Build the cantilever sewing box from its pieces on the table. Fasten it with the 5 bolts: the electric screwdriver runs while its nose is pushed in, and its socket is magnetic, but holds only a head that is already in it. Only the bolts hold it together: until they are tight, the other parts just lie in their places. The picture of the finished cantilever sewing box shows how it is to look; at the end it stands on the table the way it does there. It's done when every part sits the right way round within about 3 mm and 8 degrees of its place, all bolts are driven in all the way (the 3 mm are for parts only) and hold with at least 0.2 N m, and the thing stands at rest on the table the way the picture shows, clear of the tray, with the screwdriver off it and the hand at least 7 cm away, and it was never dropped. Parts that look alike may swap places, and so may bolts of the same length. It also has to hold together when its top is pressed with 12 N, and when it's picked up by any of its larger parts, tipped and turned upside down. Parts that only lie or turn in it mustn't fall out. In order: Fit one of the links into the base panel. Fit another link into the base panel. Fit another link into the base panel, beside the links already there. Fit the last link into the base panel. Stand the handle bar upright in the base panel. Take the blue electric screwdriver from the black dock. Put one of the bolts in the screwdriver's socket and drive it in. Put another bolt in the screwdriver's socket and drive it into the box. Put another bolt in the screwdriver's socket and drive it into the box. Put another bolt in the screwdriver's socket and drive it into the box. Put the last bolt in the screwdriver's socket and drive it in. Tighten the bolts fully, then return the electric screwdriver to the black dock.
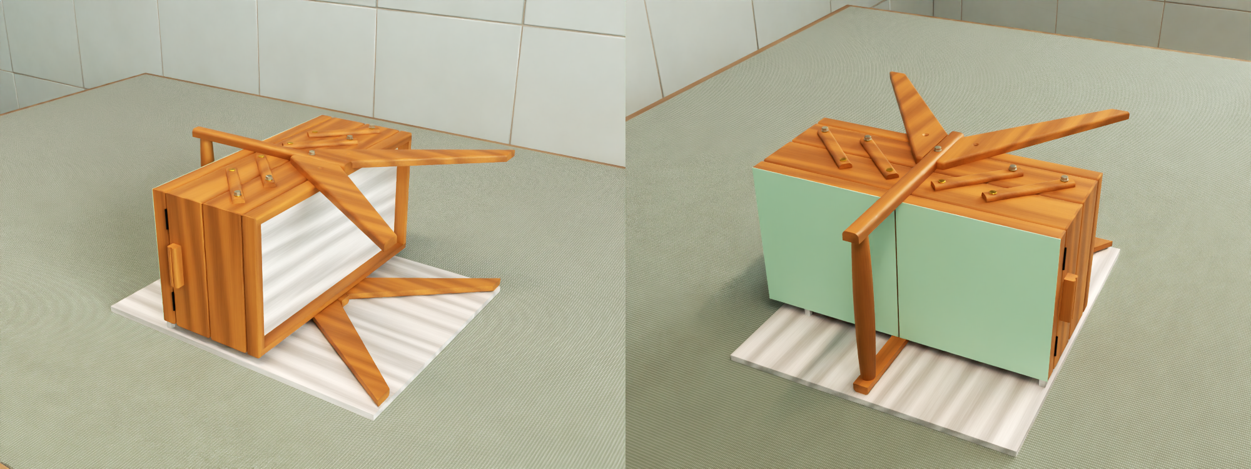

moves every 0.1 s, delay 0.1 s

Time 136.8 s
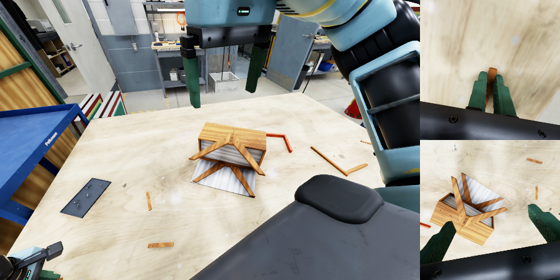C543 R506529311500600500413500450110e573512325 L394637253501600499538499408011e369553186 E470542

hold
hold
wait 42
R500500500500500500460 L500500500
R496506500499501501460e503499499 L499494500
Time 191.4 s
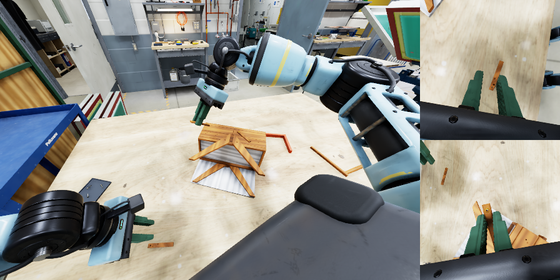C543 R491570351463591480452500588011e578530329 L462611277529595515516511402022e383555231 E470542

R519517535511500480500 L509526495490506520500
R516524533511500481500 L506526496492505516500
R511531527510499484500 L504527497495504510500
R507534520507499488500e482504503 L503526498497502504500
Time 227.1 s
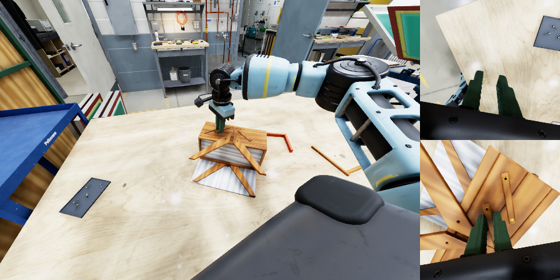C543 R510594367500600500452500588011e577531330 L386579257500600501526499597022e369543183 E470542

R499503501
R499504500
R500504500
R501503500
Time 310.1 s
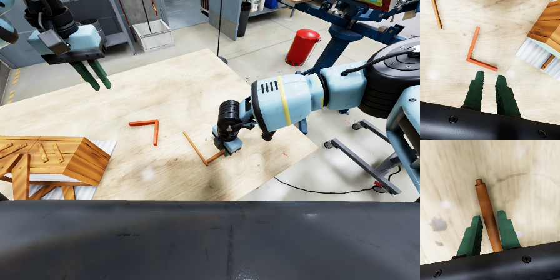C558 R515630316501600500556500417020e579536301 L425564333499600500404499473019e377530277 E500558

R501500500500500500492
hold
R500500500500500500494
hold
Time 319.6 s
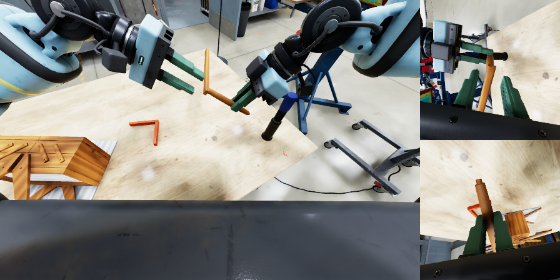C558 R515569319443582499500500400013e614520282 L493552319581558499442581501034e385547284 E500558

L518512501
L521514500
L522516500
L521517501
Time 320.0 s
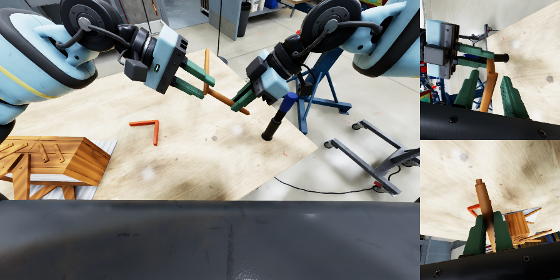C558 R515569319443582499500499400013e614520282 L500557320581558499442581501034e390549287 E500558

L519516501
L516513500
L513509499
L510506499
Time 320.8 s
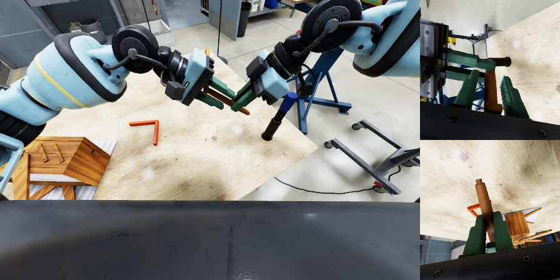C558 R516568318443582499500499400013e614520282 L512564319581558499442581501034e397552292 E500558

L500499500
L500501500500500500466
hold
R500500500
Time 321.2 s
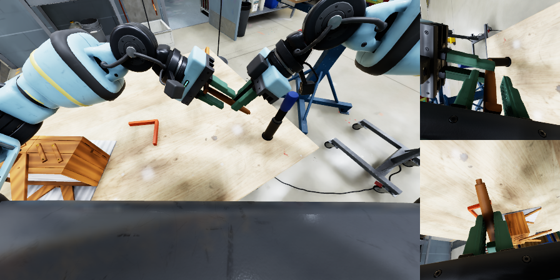C558 R515567318443582500500500400013e614520282 L512564319581558499442581501033e397552292 E500558

hold
hold
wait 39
E505498
E523492
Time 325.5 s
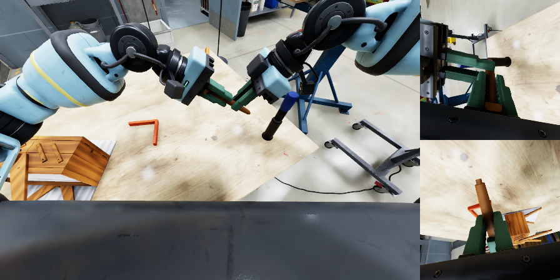C558 R516567318443582500500500400013e615520281 L512564319581558499442581501013e397552292 E500558

E552483
E585472
E615462
E636455
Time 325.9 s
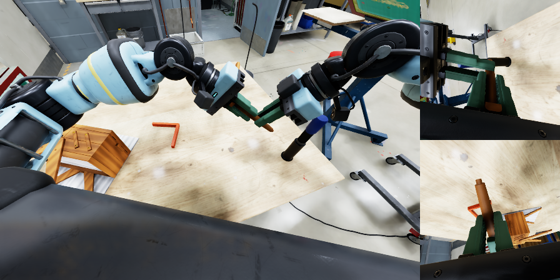C554 R536569311444582513476500403013e623521251 L532565313579558480444581515013e415553313 E514553

E645452
E643453
E628458
E603466
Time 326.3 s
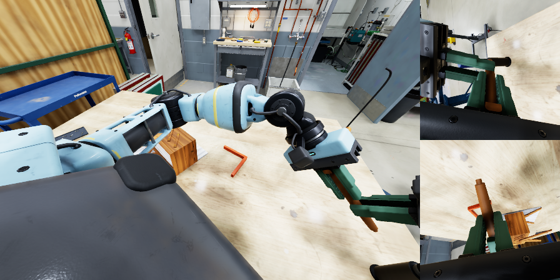C542 R576573273462582543424500435013e612525174 L574570276552558438463581545013e479557345 E550542

E569477
hold
hold
hold
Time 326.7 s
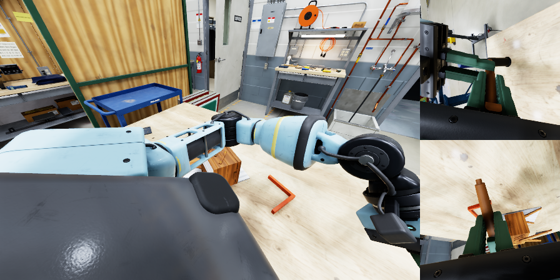C536 R585575248477582552408500460013e591527142 L585572252532558425477581554013e514559346 E567536

hold
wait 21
R500500500500500500521
hold
hold
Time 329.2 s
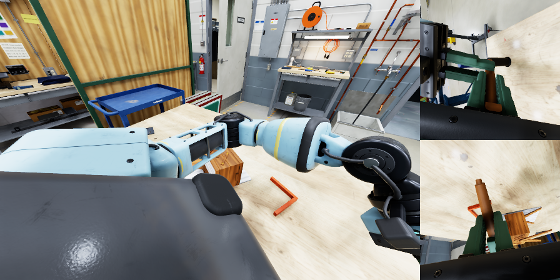C536 R586575247477582553408500461014e590528141 L585572251531558425478581554013e515560345 E568536

hold
R500498499 L499500502
R502492495 L497501509500499501500
R504485489 L494502519499498503500
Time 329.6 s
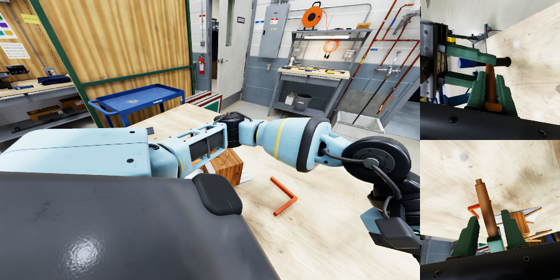C536 R586575247477582553408500461034e590527141 L585572251531558425478581554013e515560346 E568536

R507478481498500499500 L489502529499497506500
R510475473496500498500e490488482 L486501535500494510500
R513482463492500497500 L487500537500491515500
R516493456488500496500 L488501536499488518500
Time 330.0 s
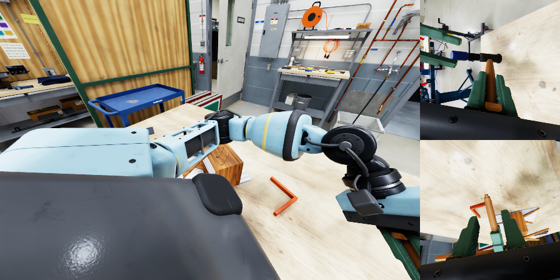C536 R589566239479584550408500461034e587524135 L580573263530560426467579551013e506560351 E568536

R517502454486500495500 L489502534500487519500e481487511
R516508453486500494500 L489502532500486520500
R515513454486500494500 L489502531500485520500
R515515454486500494500 L489503530501485519500
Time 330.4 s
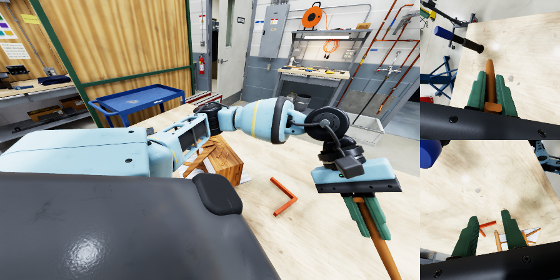C536 R596566219485593534408500461034e583523127 L575574278526568431437566541013e498555356 E568536

R515517454485500494500 L488503530501485519500
R513519455485500494500e491502486 L488504530501484518500
R512519458486500495500 L489504531502484518500e486490506
R512517463488500496500 L489503532502484518500
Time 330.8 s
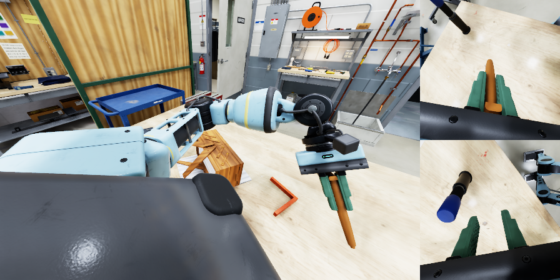C536 R602573199494599514408500462034e579524119 L570575291521575437413544523013e491552360 E568536

R511514468491500497500 L489502532502483517500
R509512473494500498500 L488505532502482517500
R507509480 L488505532503482516500
R504507486499500499500 L489504532503482516500
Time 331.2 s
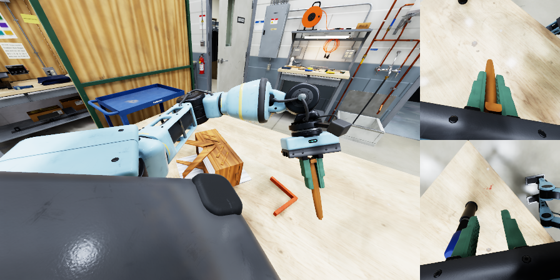C536 R607579185499600501408499462034e576527114 L564576305516581444402518499013e484548361 E568536

R502504493 L490504531503482515500
L490503531504481515500e490492502
L489503532504480514500
L488504531504481514500
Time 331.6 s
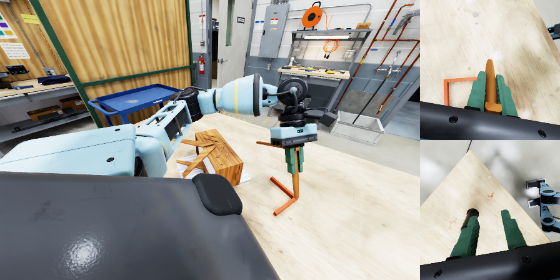C536 R608581181499600500408499462034e574529112 L559578319511587452404496471013e480545363 E568536

L488505531504481514500
L490505532505480513500
L490506531505480512500
L490506531506480512500
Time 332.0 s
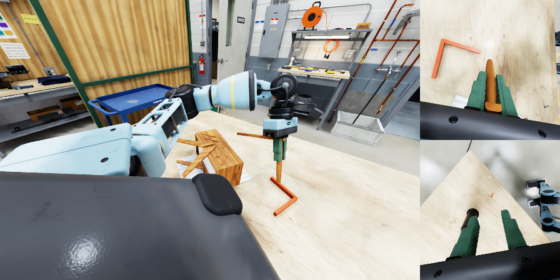C536 R608581181499600500408499462034e575529112 L554579333506591460420480444013e476544363 E568536

L491506531506479511500
L492506531506479511500e496495500
L490507532506479510500
L489509532507479510500
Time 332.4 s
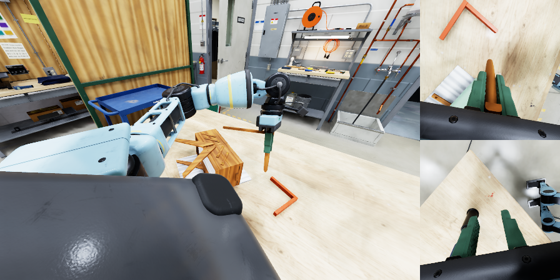C536 R608582181499600500408499462034e575529112 L550583347501595468446473420013e474544363 E568536

L489511532507478510500
L489508531507478509500
L489508530508479508500
L488509529508479507500
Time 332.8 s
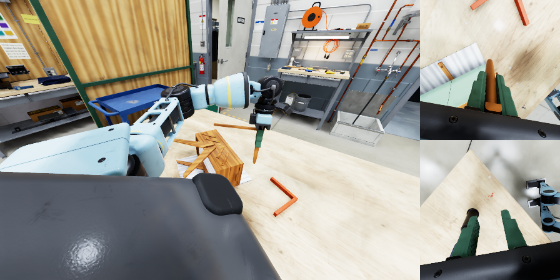C536 R608582181499600500408499462034e575529112 L546587361496597477480477405013e472544364 E568536

L489510529508478507500
L490512529508478506500
L489515530508480506500
L487520532508482505500
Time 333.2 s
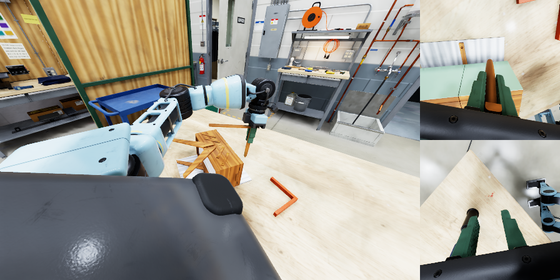C536 R608582181499600500408499462034e575529112 L540592375491599488518490402013e471545364 E568536

L488527529506486503500
L491531523504491502500e499505500
L496531515
L500527506
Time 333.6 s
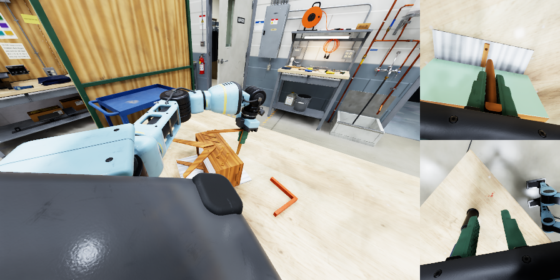C536 R608582181499600500408499462034e575529112 L536603386488599493536498407013e471547364 E568536

L499522501
L500513500
L500506500
hold
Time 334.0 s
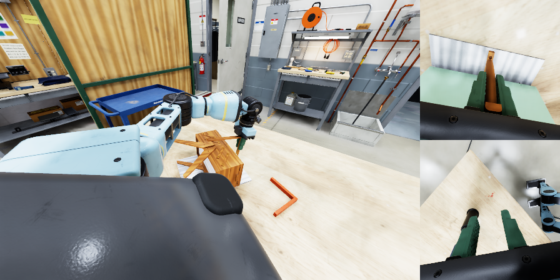C536 R608583181499600500408499462034e575529112 L536613388488599493536498407013e471550364 E568536

hold
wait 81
L500501499
L500503499
L500504500
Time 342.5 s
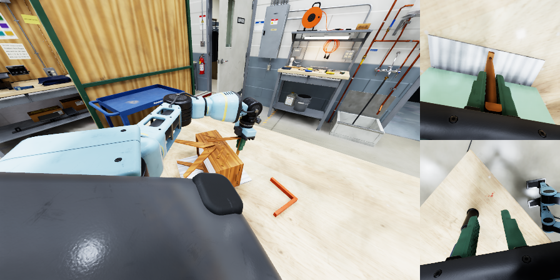C536 R608583181499600500408499462034e575529112 L536614388488599493536498407013e471551364 E568536

L500504500
L500504500
hold
L500502500
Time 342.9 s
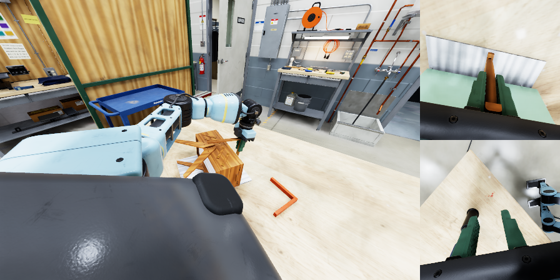C536 R608583181499600500408499462034e575529112 L536616387488599493536498407013e471551364 E568536

L500502499
hold
L500500500
hold
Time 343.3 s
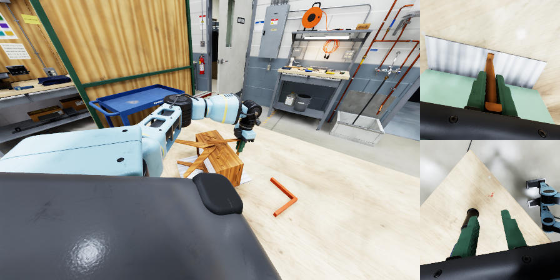C536 R608583181499600500408499462034e575529112 L536616387488599494536498407013e471551364 E568536

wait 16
L501501500
L501502500500499500500
L502502500
L502501501
L503501501
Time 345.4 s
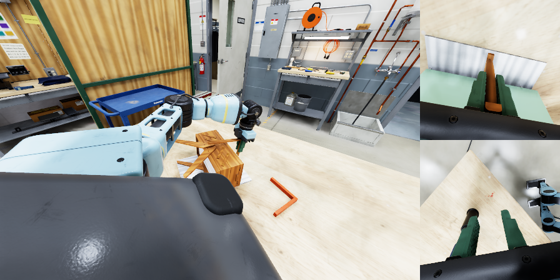C536 R608583181499600500408499462034e575529112 L536616388487599493537499407013e472551364 E568536

hold
L503500501
L503500501
L504500501
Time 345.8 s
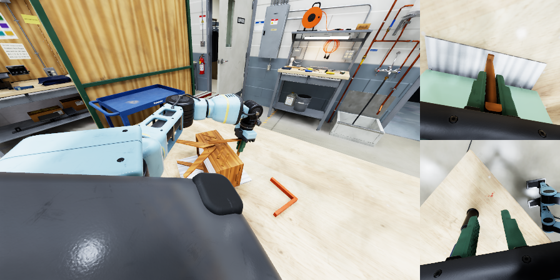C536 R608583181499600500408499462034e575529112 L537616388486599493537499407013e473552364 E568536

L502501501501501497500
L500501500502501495500
L498501499502500494500
L497501498502500494500
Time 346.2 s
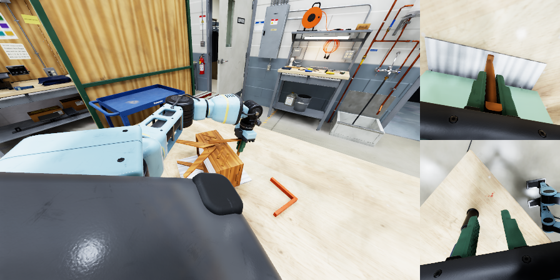C536 R608583181499600500408499462034e575529112 L537616388488599494536499407013e472552364 E568536

L497501498502500495500
L498501498501500496500
L498501499
L499501499500500499500
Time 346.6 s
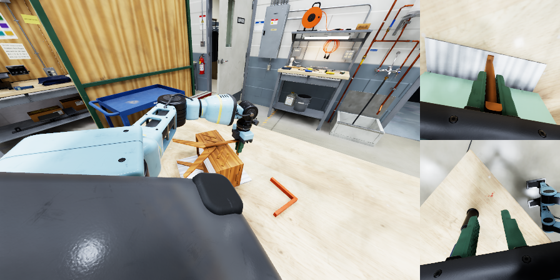C536 R608583181499600500408499462034e575529112 L535617387495600497536499407013e466551364 E568536

hold
hold
hold
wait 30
L500500499500500499500
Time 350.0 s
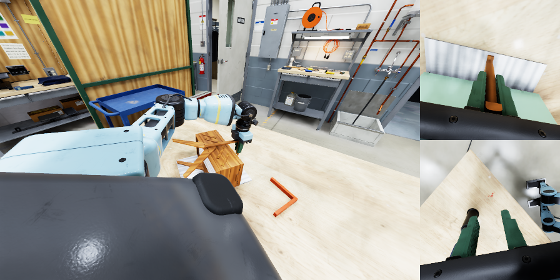C536 R608583181499600500408499462034e575529112 L535617387496600497536499407013e465551364 E568536

L500500499500501499500
L500500499500501499500
L500500499500500499500
L500500500500499499500
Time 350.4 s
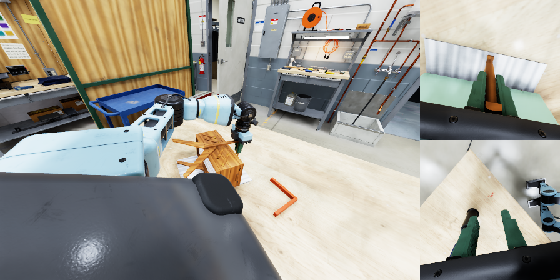C536 R608583181499600500408499462034e575529112 L535617387497600498535500406013e464551364 E568536

hold
L501500500500498499500
L501500500500498499500
L501500500500498499500
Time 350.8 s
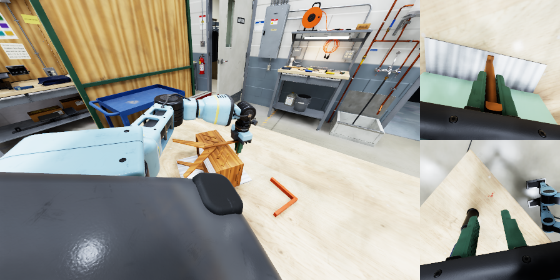C536 R608583181499600500408499462034e575529112 L535617387498600498537499407013e464551364 E568536

L501500499500498499500
L500500499500499499500
L500500499500501499500
hold
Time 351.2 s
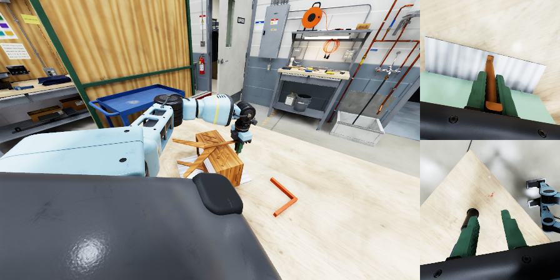C536 R608583181499600500408499462034e575529112 L535617387498600498538499408013e463551364 E568536

L500499499500502499500
hold
hold
L499500499
L499500498500500498500
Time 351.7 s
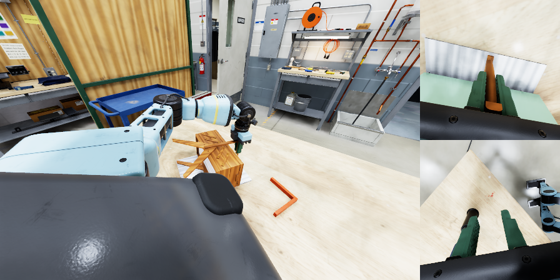C536 R608583181499600500408499462034e575529112 L535617387499600499536500407013e463551364 E568536

L498500499
L498501499500499497500
L498502499
L498501499501500498500
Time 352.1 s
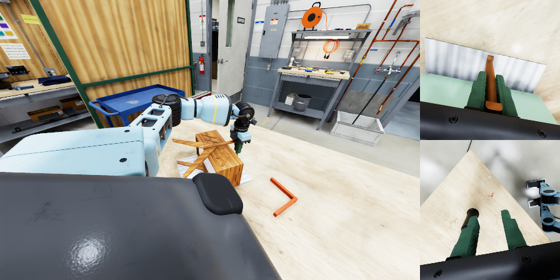C536 R608583181499600500408499462034e575529112 L534617386501600499537499407013e461551364 E568536

L499501499500500499500
hold
hold
hold
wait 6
